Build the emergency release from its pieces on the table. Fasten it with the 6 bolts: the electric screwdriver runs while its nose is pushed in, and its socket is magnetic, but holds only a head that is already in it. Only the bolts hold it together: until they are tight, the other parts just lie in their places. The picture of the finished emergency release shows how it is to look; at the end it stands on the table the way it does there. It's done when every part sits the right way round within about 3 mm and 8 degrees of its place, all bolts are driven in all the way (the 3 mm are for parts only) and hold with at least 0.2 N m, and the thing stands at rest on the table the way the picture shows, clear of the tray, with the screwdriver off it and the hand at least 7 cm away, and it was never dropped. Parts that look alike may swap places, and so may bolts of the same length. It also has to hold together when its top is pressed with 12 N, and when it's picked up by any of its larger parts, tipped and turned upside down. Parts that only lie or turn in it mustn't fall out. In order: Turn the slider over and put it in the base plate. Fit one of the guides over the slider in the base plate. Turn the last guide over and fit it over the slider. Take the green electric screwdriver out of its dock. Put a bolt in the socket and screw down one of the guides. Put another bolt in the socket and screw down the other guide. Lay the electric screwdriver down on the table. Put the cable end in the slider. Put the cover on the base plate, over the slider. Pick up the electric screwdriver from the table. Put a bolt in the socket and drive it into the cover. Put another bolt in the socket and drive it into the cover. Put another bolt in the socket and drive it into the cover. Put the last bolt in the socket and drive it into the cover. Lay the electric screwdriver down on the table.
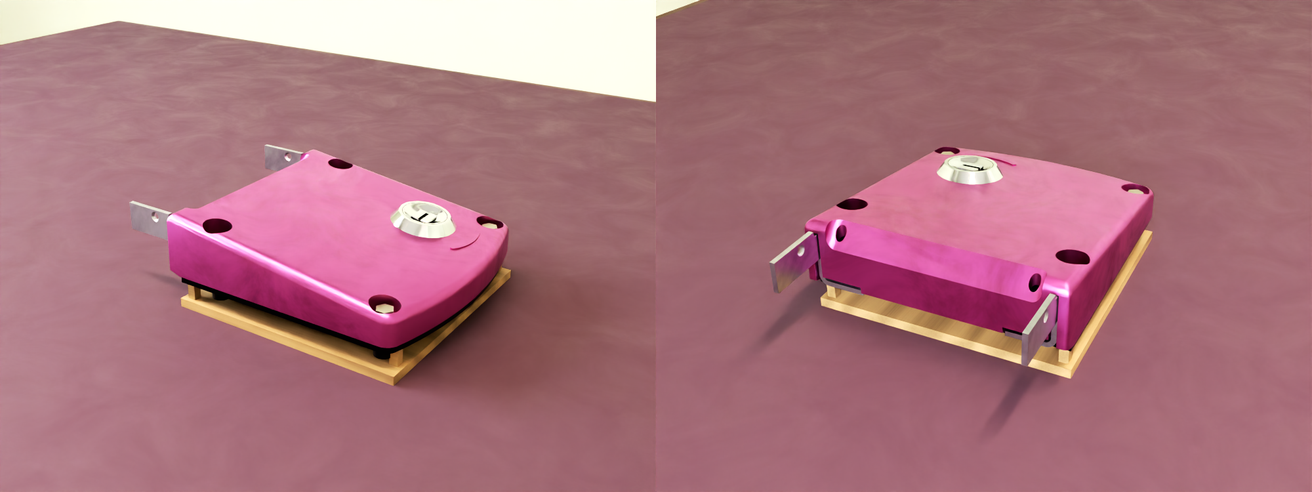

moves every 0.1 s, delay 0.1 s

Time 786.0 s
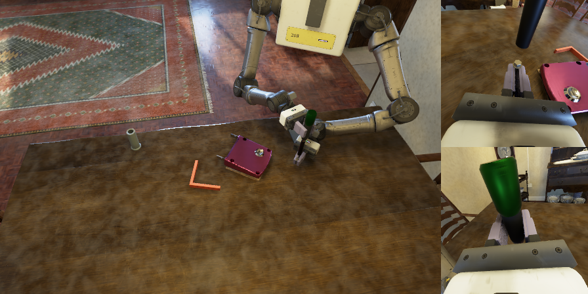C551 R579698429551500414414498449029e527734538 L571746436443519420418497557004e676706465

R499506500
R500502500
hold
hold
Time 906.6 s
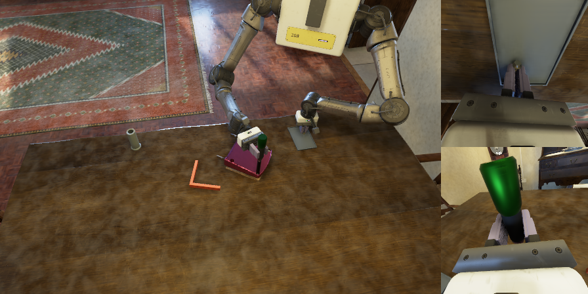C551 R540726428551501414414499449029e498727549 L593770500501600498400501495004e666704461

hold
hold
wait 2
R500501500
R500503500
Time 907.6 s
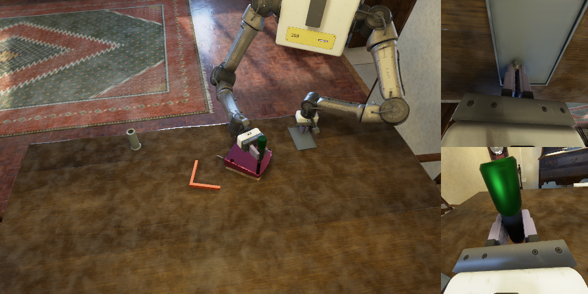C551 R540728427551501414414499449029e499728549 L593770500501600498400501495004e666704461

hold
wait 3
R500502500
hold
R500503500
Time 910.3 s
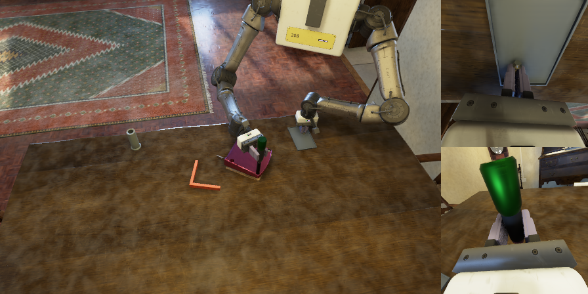C551 R540729427551501414414499449029e500729549 L593770500501600498400501495004e666704461

hold
R500503500
hold
hold
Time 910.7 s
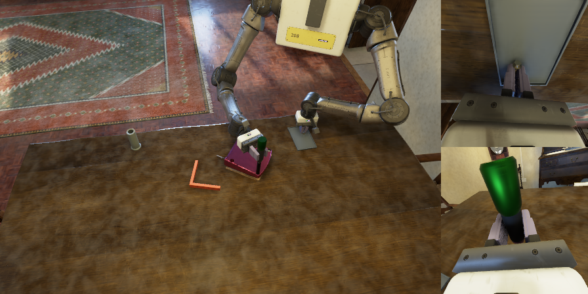C551 R540729427551501414414499449029e501729549 L593770500501600498400501495004e666704461

R500503500
hold
hold
R500503500
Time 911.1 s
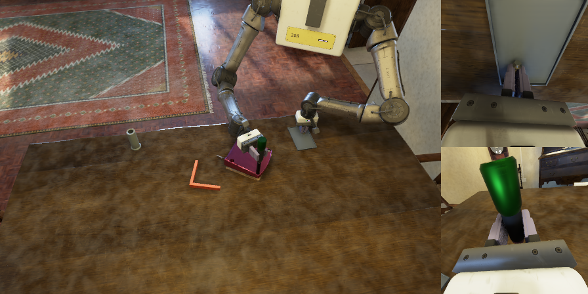C551 R540729427551501414414500449029e501729549 L593770500501600498400501495004e666704461

hold
R500503501
hold
hold
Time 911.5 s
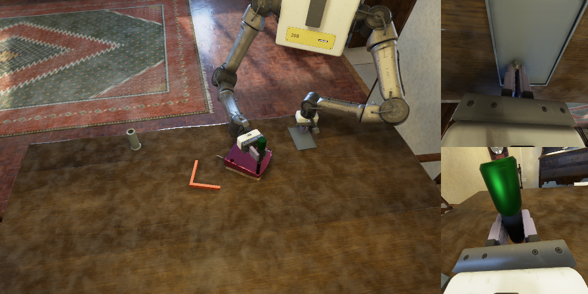C551 R540729427551501414414499449029e501729549 L593770500501600498400501495004e666704461

R500503500
hold
hold
hold
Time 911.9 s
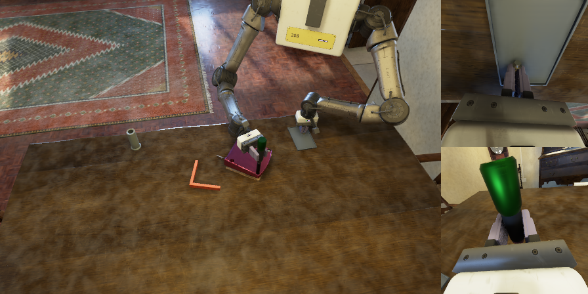C551 R540729427551501414414499449029e501729549 L593770500501600498400501495004e666704461

R500504500
R500504500
hold
hold
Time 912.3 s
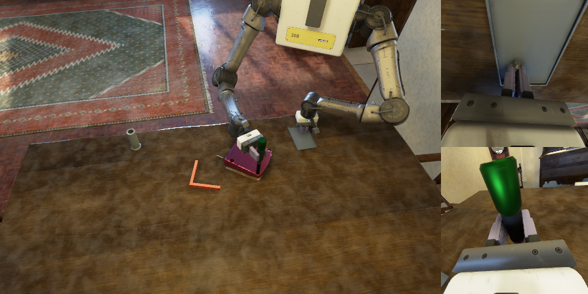C551 R540730427551501414414499449029e501729549 L593770500501600498400501495004e666704461

R500504500
hold
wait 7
R501501501
R501498501
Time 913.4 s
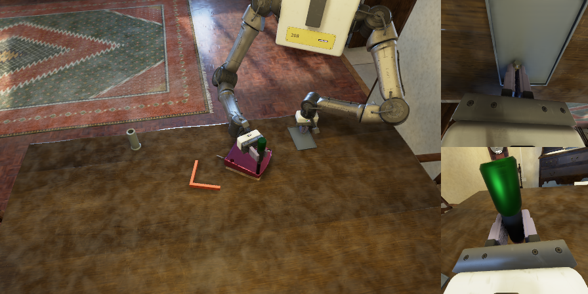C551 R540730427551501414414500449029e502729549 L593770500501600498400501495004e666704461

R501493501
R500486500
R500480500
R499481500
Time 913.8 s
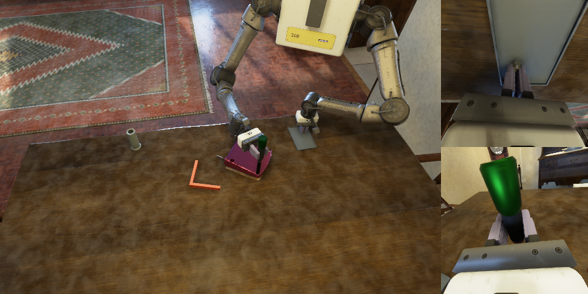C551 R540726428551501414414499449029e499728549 L594770500501600498400501495004e666704461

R500488500
hold
hold
hold
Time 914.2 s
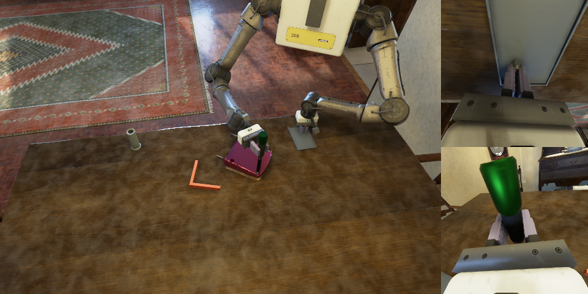C551 R540722428551501414414499449029e493723547 L593770500501600498400501495004e666704461

hold
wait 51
R500497500 L500498500
R500492500 L500495499
R500483500 L499489497499500500500
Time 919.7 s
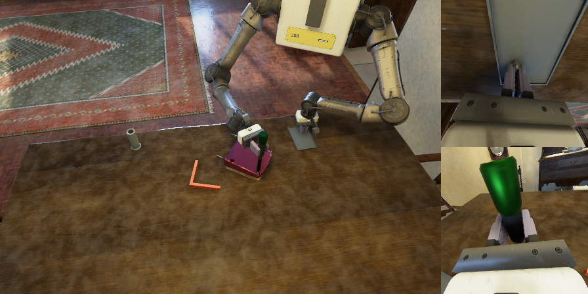C551 R540721428551501414414499449029e493723547 L594769500501600498400501495004e666704461

R501474500e462454485 L497484494497501500500
R506472500500499500500e456434476 L494480485492503502500
R508475500 L490478475487505504500
R513483500 L489479466483507505500
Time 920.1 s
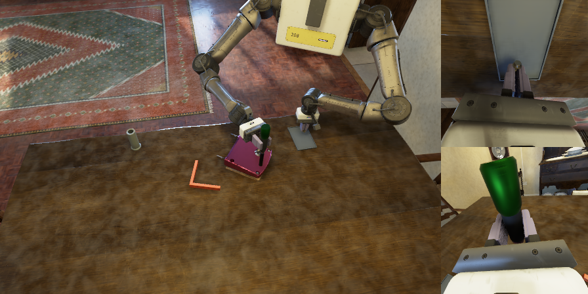C551 R542712428551500414414499449029e480706542 L592762496499599490400499498004e666700459

R519487501 L487480460479509506500
R523490501 L484482455476510508500
R524490501 L483483453474511508500
R525491500 L484484452473511508500
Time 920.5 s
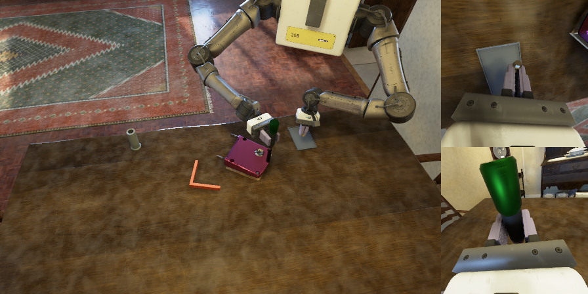C551 R551706428551500414414499449029e476689532 L585753478484589457402490515004e664691454

R525490500 L484485450472511509500
R525490501 L484486450473511509500e503487495
R526490501 L484488452473512509500
R526490501 L484491454474511508500
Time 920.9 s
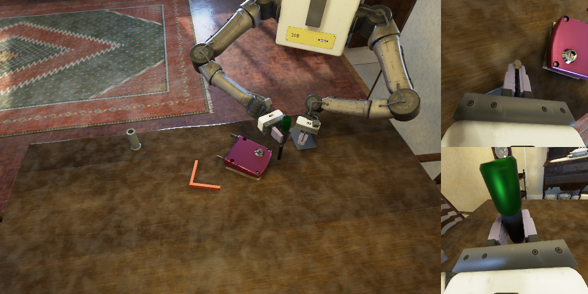C551 R560703429552500414414499448029e478685527 L580748461468567433406488533004e665687453

R526490501 L484494457474511508500
R525490502e511485483 L484496459475510508500e497501500
R524490501 L485498461477510508500
R523493500 L488497467481508506500
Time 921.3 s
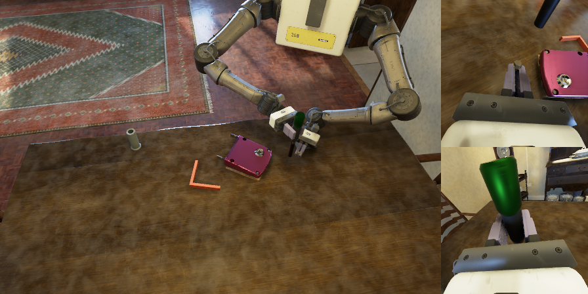C551 R572698429552500414414499448029e483678518 L573747442449531420415493552004e664687453

R520498501 L493497478487506504500
R515502502 L497497489493503503500
R509508501 L499498495497501501500
R504510501
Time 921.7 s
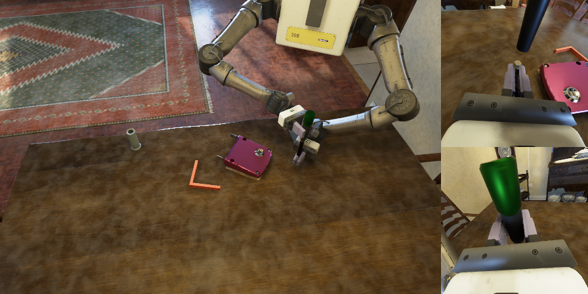C551 R578699429552500414414499448029e487678515 L571746436443519420418497557004e664687453

R501507501 L500499500
R499503500
hold
hold
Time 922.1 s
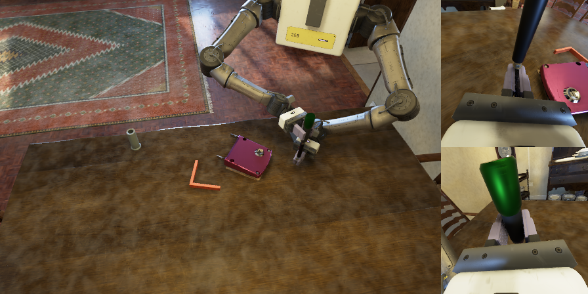C551 R579701430552500414414499448029e488681515 L571746436443519420418497557004e664687453

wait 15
L501498500
L502496501
L503495501
L502494500
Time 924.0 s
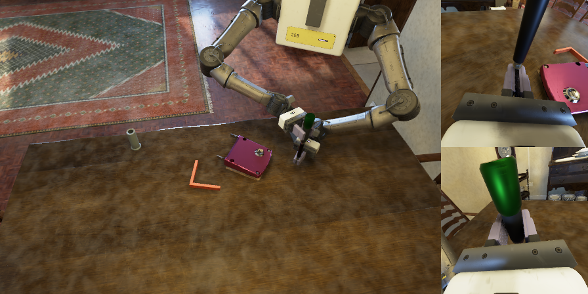C551 R579701430552500414414499448029e488681515 L571745436444519420418497557004e664687453

L501494499
L500495499
L500496499
hold
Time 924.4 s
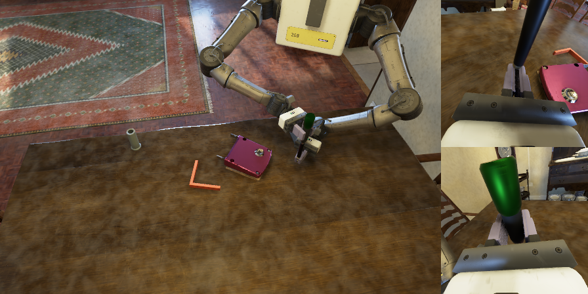C551 R579701429552500414414499448029e488681515 L572743436444519420418497557004e665686452

L500497499
L500497500
hold
L501496500
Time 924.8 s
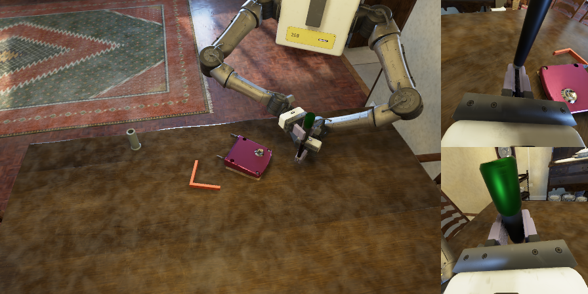C551 R579701429552500414414499448029e488681515 L572742436444519420418497557004e666685452

L501496500
L501496500
R500503500500501501500
hold
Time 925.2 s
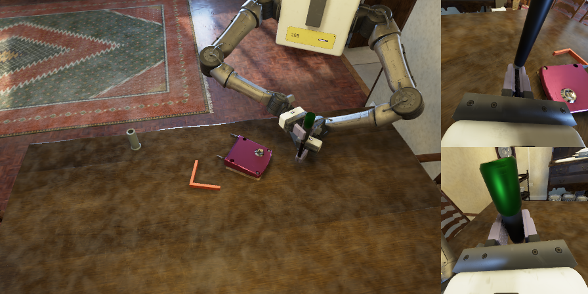C551 R579700430552500414414500448029e488680515 L572742436443519420418497557004e666685452

hold
hold
hold
R499503500501500501500
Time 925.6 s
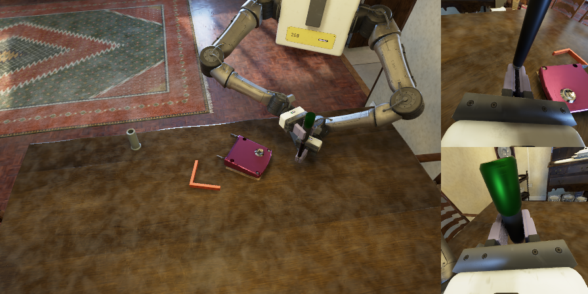C551 R579701429551499414414500449029e488681515 L572741436443519420418497557005e666685452

hold
hold
hold
hold
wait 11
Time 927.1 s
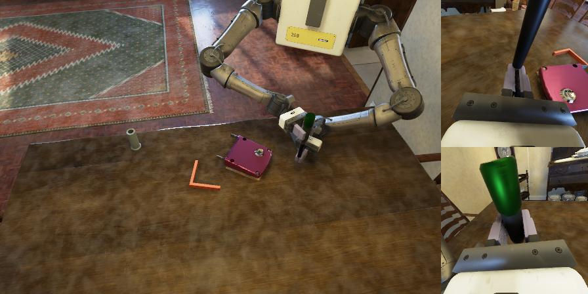C551 R579701429551500414414500449029e488681515 L572741436443519420418497557004e666685452

hold
L501499500500500501517
hold
hold
L500499500
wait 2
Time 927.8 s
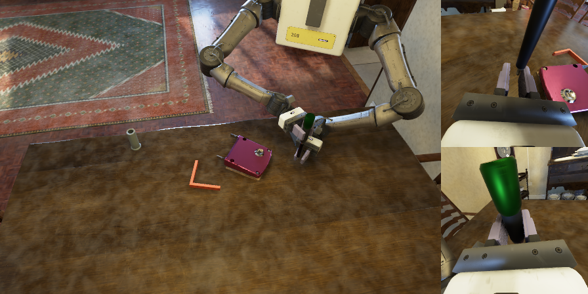C551 R578701430551501414414499449029e488680515 L573741436443519420418497557021e666685452

hold
R500499499 L500499501
R498499497 L502499502
R493496496 L505501506
